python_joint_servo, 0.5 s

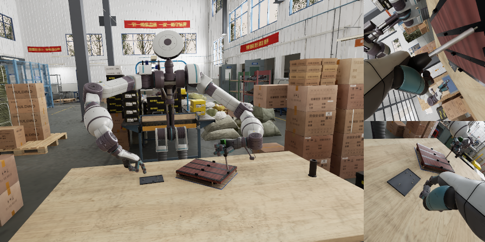R joints 87 45 -114 70 -43 60 78, 666 -288 98, -1 -1 -100, -26 97 0, 0, tips 44 95 117, 40 136 149, 8 50 80. L joints 44 47 -49 73 -36 86 -10, 629 203 194, 40 -91 -10, 92 40 2, 0, tips 47 -76 128, 30 -50 82, 8 -50 81. Torso joints 568. Base. Camera 1887 -156 630, -97 13 -19, 14 99 -3
right.servo_j([1.526, 0.783, -1.983, 1.224, -0.749, 1.044, 1.367])
right.gripper.move(0.000)
right.move_thumb(0.044, 0.095, 0.117)
right.move_index(0.040, 0.136, 0.149)
right.move_middle(0.008, 0.050, 0.080)
left.servo_j([0.760, 0.820, -0.864, 1.272, -0.621, 1.500, -0.167])
left.gripper.move(0.000)
left.move_thumb(0.047, -0.076, 0.128)
left.move_index(0.030, -0.050, 0.082)
left.move_middle(0.008, -0.050, 0.081)
torso.move(0.568)
base.move(0.000, 0.000, 0.000)

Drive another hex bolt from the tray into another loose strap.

right.servo_j([1.525, 0.784, -1.983, 1.224, -0.749, 1.044, 1.366])
right.move_index(0.040, 0.137, 0.149)
left.servo_j([0.752, 0.781, -0.829, 1.148, -0.514, 1.628, -0.194])
left.move_thumb(0.046, -0.080, 0.126)
left.move_index(0.031, -0.057, 0.073)
left.move_middle(0.008, -0.057, 0.073)
